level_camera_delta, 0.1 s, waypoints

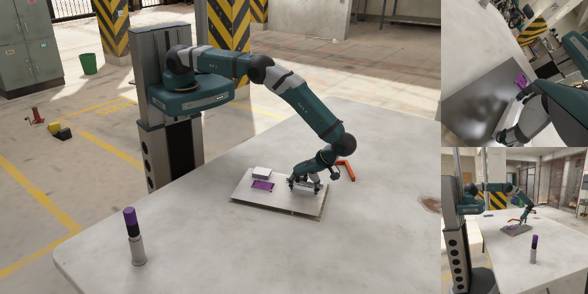R 261 768 1084, 5 99 15, -92 -1 39, 45, tips 15 6 125, 15 87 126, 6 45 63. Base. Camera 815, -2 48 88, 100 4 0

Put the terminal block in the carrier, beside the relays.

R500503500499500499485t501507500i501492500m500500500 B500500500
